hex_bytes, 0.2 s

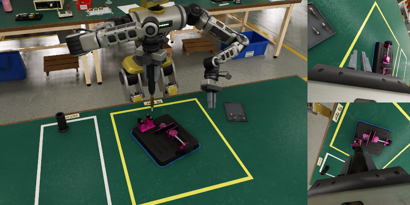R -10 559 924, 1 100 -1, 88 -1 -47, 34. L 273 762 995, -2 72 -69, -74 -48 -48, 12. Base. Camera 841, 0 60 80, 100 0 0

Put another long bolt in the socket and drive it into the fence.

6DC6C383F800800800C788BC72481E97E6D45C6E51800800800
